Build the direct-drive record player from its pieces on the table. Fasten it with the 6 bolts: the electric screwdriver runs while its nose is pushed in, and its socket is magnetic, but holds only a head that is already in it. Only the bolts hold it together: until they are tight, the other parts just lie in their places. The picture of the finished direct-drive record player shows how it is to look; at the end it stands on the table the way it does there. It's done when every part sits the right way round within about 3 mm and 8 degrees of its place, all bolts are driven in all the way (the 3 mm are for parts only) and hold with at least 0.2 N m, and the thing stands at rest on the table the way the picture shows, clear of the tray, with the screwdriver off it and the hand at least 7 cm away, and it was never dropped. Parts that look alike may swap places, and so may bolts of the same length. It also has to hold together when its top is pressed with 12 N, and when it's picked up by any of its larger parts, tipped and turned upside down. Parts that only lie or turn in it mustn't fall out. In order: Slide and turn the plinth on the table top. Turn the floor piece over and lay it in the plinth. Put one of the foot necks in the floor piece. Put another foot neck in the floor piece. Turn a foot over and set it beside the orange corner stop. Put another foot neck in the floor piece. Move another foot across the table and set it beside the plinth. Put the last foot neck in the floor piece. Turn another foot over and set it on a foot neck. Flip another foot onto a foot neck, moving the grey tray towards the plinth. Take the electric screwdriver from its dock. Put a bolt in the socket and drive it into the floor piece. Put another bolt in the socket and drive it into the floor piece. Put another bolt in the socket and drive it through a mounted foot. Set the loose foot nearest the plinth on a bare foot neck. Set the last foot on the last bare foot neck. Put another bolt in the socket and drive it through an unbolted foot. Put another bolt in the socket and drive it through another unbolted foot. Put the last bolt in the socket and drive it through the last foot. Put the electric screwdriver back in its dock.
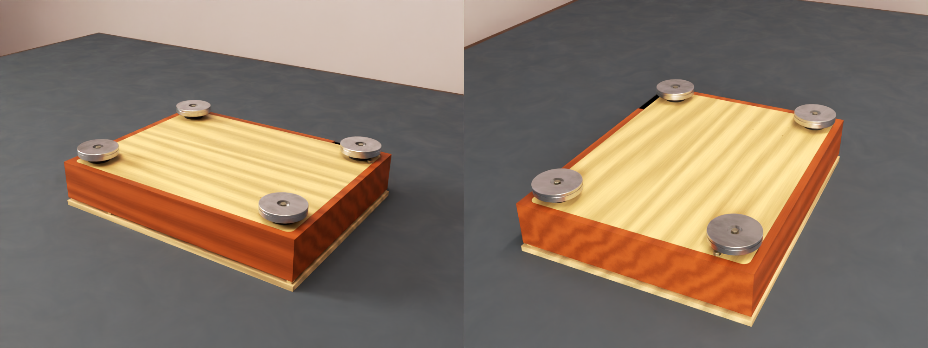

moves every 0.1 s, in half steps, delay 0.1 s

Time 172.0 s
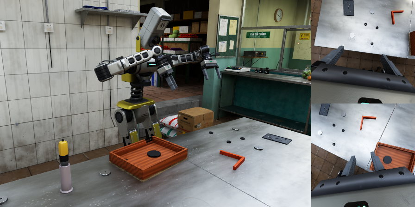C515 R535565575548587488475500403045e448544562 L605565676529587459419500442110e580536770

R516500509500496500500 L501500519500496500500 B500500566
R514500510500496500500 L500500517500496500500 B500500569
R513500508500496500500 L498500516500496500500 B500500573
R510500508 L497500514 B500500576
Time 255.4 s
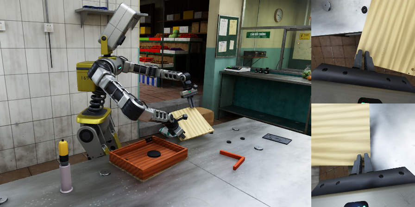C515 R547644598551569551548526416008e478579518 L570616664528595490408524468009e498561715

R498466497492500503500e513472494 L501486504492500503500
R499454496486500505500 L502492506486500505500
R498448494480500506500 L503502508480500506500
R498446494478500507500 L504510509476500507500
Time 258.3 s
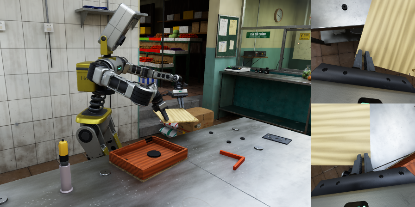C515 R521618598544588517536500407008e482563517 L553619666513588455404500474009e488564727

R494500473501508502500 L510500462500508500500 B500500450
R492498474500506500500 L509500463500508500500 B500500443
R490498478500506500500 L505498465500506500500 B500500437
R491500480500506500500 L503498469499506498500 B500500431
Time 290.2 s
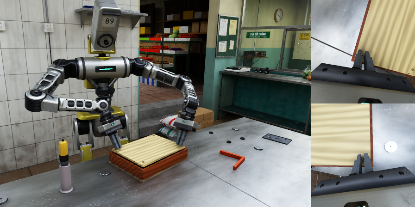C515 R460631524539589475444502417008e371570514 L534630536470589466424499565009e547568626

R494500499504500502500 L494506499502500503500
R494498499502500503500 L496508501501502504500
R497498499501500504500 L498510501501500504500
R498498501501500504500 L500510500499500503500
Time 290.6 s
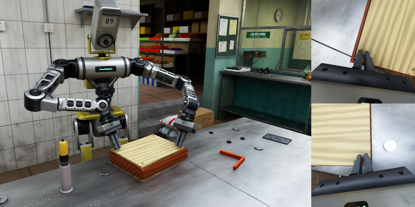C515 R459631524537590477444502417008e371569514 L533632536468589467424496565009e547569625

R498500501 L500510500499500503500
R501502502501500502500 L501510502501500502500
R504502502 L507506503
R509502503 L511506502
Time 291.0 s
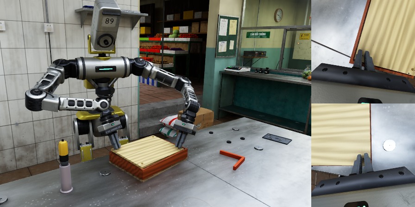C515 R459631524535591476444501417008e373569514 L533633536466588467424495565009e546570624

R513504501502502499500 L514506503
R511508502 L513506501502502499500
R508508502501500497500 L510506501501502497500
R508506502501500494500 L509506499499500496500
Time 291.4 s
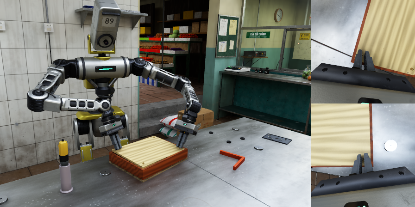C515 R460632524535591476443500418008e374570514 L534634536466588468425495566009e546570624

R508506502501500494500 L509506499499498496500
R508504502 L509506499499498496500
R508502502499498496500 L507506500499500496500
R508500502 L508506502499498496500
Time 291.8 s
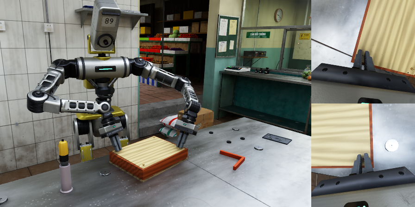C515 R460634524536590476442501418008e373571515 L534634536467589468424496565009e546570624

R507500500
hold
R509498499501496497500 L507506503501498497500
hold
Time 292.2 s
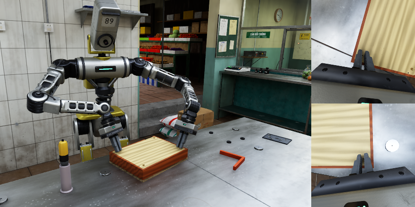C515 R460634524537590476443501418008e373571515 L534634536468589467424497565009e546570625

R509498499501498494500
R509500499
R504500499499500496500 L506506501
R503502501 L504508499501500497500
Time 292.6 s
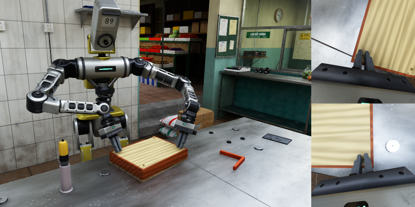C515 R460634524538590477444502417008e372572515 L534634536469589466424498565009e546569625

R503506501
R503508501501500497500 L503510501
R501508502 L502510499501500497500
R500510500
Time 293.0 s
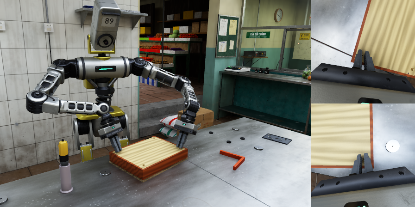C515 R460634524539589475443502418008e372572515 L534634536470589466424499565009e546569625

hold
R500510500502500499500
hold
hold
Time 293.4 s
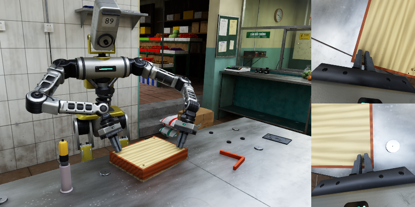C515 R460634524540588475443502418008e371572515 L534634536470589466424499565009e546569625

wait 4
R498506501 L502508499
R498506501503500501522 L502508499502500499522
hold
hold
hold
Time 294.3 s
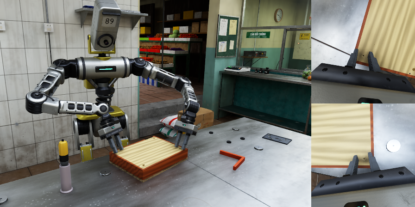C515 R460635525540589476443503418030e371572515 L535635536470590467424499565031e546570624

R499496498500500500511 L497490499500500500511
R499482498e503484493 L497476499
R501468497500500500509 L500466500500500500509
R502466499 L500466500
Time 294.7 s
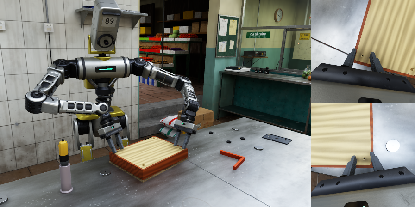C515 R460632524540589476443503418050e371570514 L534631536471590467424499565051e547568625

R500474500 L500476500
L500490500
hold
hold
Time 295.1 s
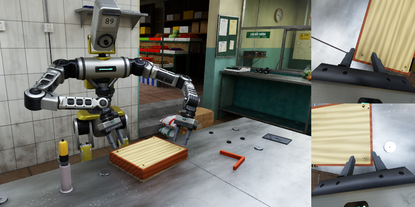C515 R460628524540589476443503418050e371568514 L534627536471590467424499565051e547567625

hold
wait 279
R501498497500500500504 L500498500
R494484484 L506482508499500498500
R486470468499500498512 L514462524499498498500
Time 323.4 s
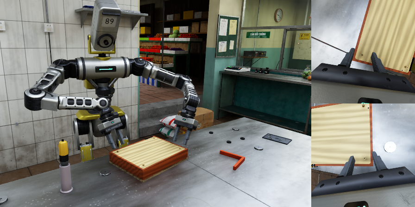C515 R460627524539589476443503418054e370567514 L534627536471590467424499565051e548566626

R476490446497500499500 L530466548497492499500
R469526425496500498510 L545486571498486501504
R465550415496500498500 L553502582498482501500
R465556420494502499503 L553510582498482501500
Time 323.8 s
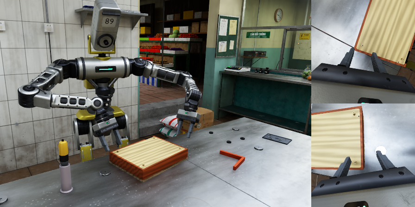C515 R454628510541588474443502418076e361566515 L542621548474589464419500559055e549560641

R474554440e483506507 L555512581498482501500
R485546464497500499500 L556514580498482501500
R492528481 L556514580498482501500
R497512495 L556514580500482500500
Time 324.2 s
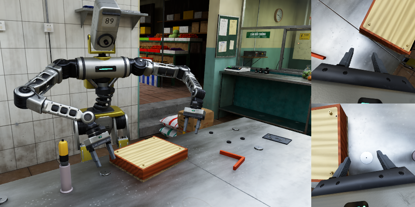C515 R450639499541587472443500418079e359568516 L554624566479589459412501547055e548551656

L554514580500482500500
L551516579498482501500
L551514579498482501500
L554512580498482501505
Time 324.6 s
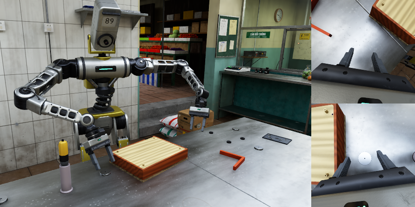C515 R449640499541587472443500418079e359568516 L566627583484588455406501534055e545542664

L555512581498482501500
L555514581500482500500
L554514580500482500500
L553514578498482501500
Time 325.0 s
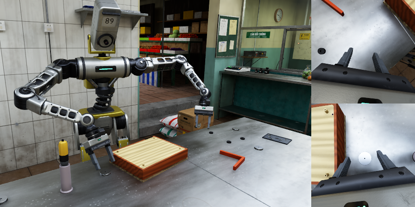C515 R449640499541587472443500418079e359568516 L578630601490588453402500521060e543537668

L555514578498484501500
L556516580500484500503
L554520577499482498500
L550522575499484498500
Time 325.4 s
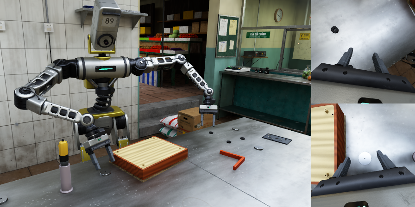C515 R449640499541587472443500418079e359568516 L590633619496587451400500508060e543539668

L539526558500488500500
L525532536500492500503
L512526518500496500503
L503512508500500500496
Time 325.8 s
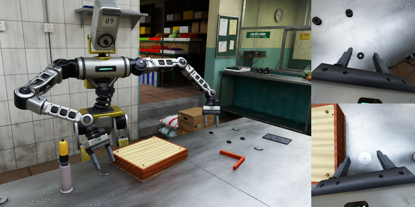C515 R449640499541587472443500418079e359568516 L597639630500587450400500500063e544544665

L498502501
hold
hold
hold
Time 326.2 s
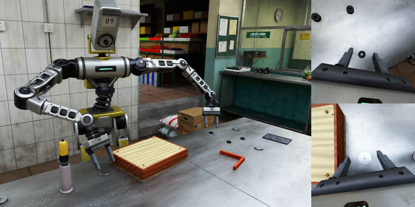C515 R449640499541587472443500418079e359568516 L597640630500587450400500501059e544544665

hold
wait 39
R500502500500500500485 L500500500500500500485
R500514500 L499514498
R499528498499500498490 L499530498500498500495
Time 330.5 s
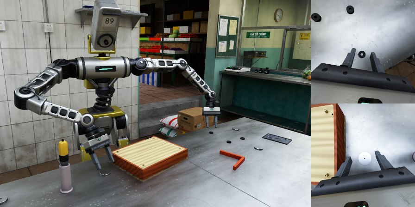C515 R449641499541587472443500418064e359568516 L597641630500587450400500500044e544545665

R500532500 L497534499
R499528503 L499528498
R499522503 L500522500
R500518500 L500516500
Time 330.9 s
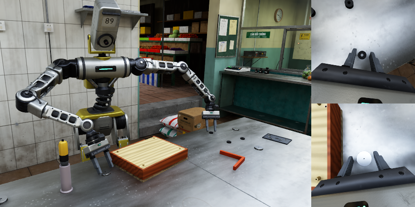C515 R449647499541586471443500418060e360572517 L597647630500587450400500500039e545550662

R499510498 L500510500
hold
hold
R500500500502500499460 L500498500500500500461
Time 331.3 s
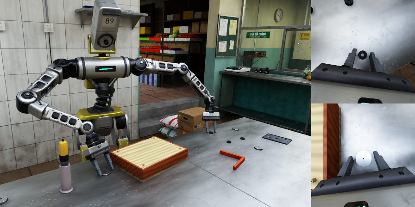C515 R449648499541586471443500418060e360572517 L597648630500587450400500500039e545551662

R500500500502500499460
R500498500500500500460
R500500500500500500490
R502500499500500500490
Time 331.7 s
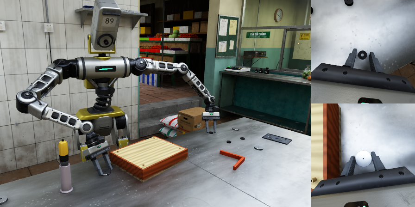C515 R449648499542586472443501418047e360572517 L597648630500587450400500500026e545550662

R500500500500500500490
hold
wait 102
Le504498492
hold
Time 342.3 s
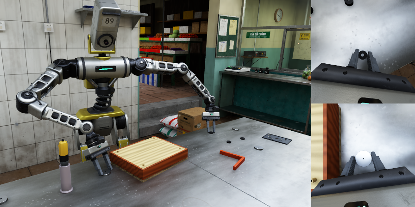C515 R449648499542586472443501418047e360572518 L597648630500587450400500500026e546550661

hold
R494484499 L493486497
R489458498 L488454493e485464542
R474438493500502500500e466466492 L479428487e472456565
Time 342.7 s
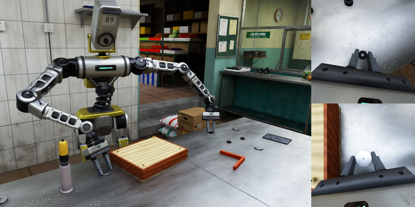C515 R448646498542586472443501418047e358570517 L597646629500587450400500500026e545546664

R457428493501506502500 L470416481
R446424491500508500500 L458418466
R437434492500508500500 L445440450500498500500
R433434487500508500500 L439466438501496502500
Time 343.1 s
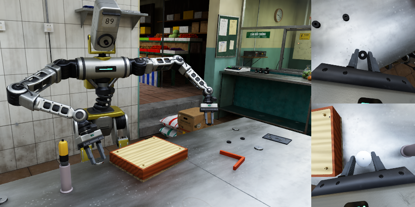C515 R438630497540586470439501421047e346561519 L589629624501587450400501499026e537536677

R431436487501510502500 L434486431500496500500
R433436487500510500500 L430496429498496501500
R437436485500510500500 L427498428498494501500e504488492
R446446488500508500500 L427500428
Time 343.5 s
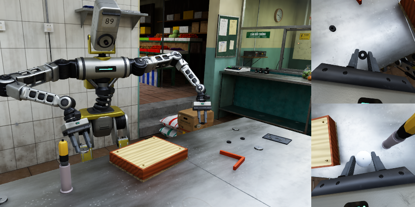C515 R423616494538586467434501425047e332552526 L574626609503587450400500496026e536532677

R458460492500506500500 L429500427498496501500
R474478493 L430504432501494502500
L430502432501494502500
L430502432
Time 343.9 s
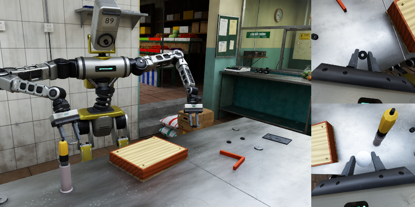C515 R416609493537586466431501428047e327549530 L559627593504587451400500492026e540531671

L433502432500494500500
L433500429
L434498427499494498500
R500500500 L430500429500494500500
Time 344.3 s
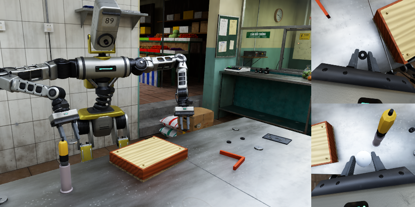C515 R416609492537586466431501428047e327549529 L543627578505587451401500489026e545542664

L425502432498494501500
L421500440500494500500
L415498449500494500500
L411498454500494500500e504570435
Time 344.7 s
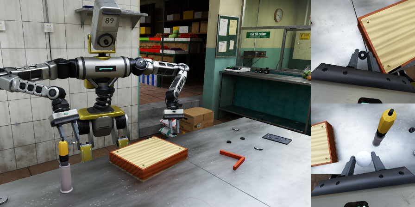C515 R416609492537586466431501428047e327549529 L526627564508587451401500485026e547557653

L409502458500496500500
L409502458500496500500
L407500459500496500500e481572411
L407498459500496500500
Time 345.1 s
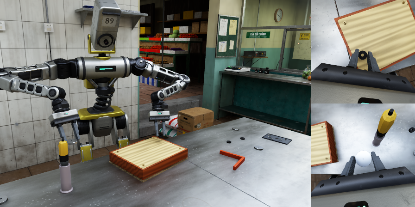C515 R416609492537586466431501428047e327549529 L506627555509587451402500481026e545573635

L407498459500496500500e465560401
L407500459500494500500
L409498458
L408498461500496500500
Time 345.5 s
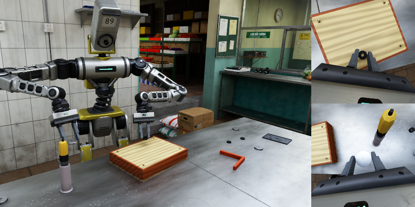C515 R416609492537586466431501428047e327550529 L486626545511587451403500477026e535586614

L408498461500496500500e431532412
L408500461500496500500e436506405
L411504461500496500500e443482401
L424512467e453474416
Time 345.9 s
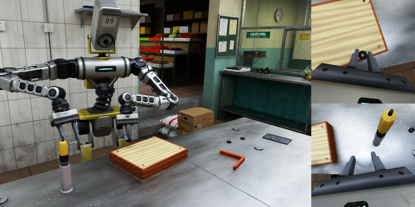C515 R416609492537586466431501428047e327549529 L466626537513587452403501474026e521589593

L447518475498498501500e466478443
L471518486499498503500
L488510493e492494488
hold
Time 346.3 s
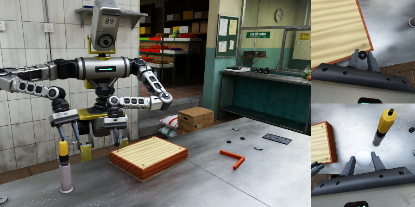C515 R416609492537586466431501428047e327550529 L456630532514587452404500472026e515586585

hold
hold
hold
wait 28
L502500496
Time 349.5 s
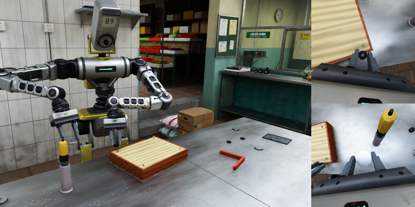C515 R416609492537586466431501428047e327550529 L456630532514587452404500473026e515585585

L508500487503500501500
L513502479504500499500
L510502476506500501500
L506502477507500503500
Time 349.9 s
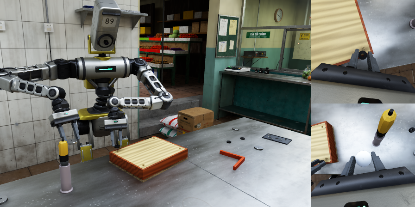C515 R416609492537586466431501428047e327550529 L458630528513588454404500473026e516584584

L504504478508500502500
L507506481511500502500
L504506485512500504500
L502504489515500504500
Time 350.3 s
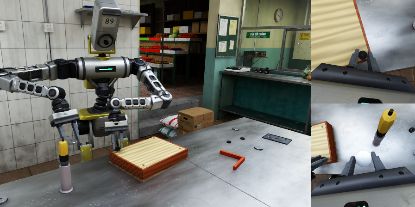C515 R416609492537586466431501428047e327550529 L459631524512592462404501472026e515583582

L501506494523500506500
L502506496528500510500
L502506499526500509500
L499504503518500505500
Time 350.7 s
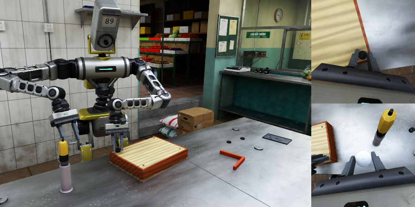C515 R416609492537586466431501428047e327550529 L459633523506598479404500473026e512582579

L499502503508500502500
L499502503503500501500
L501502504
L501502504
